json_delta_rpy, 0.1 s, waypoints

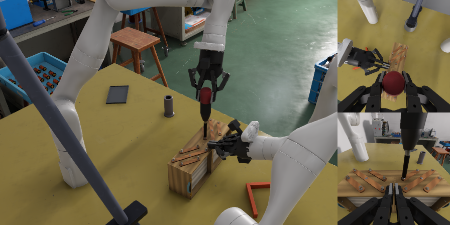R 388 -32 144, -13 92 -37, 99 14 0, 4. L 409 28 309, -45 -20 -87, -40 91 0, 35. Camera -348 -544 945, 57 56 -60, 68 -73 -4

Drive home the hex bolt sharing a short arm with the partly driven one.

{"right": {"position": {"x": -1.1, "y": -0.7, "z": -4.9}, "rotation": {"roll": -0.9, "pitch": -0.2, "yaw": 0.4}, "grip": 0.07}, "left": {"position": {"x": 0.1, "y": 0.0, "z": -4.8}, "rotation": {"roll": 0.0, "pitch": 0.0, "yaw": 0.5}, "grip": 0.24}}
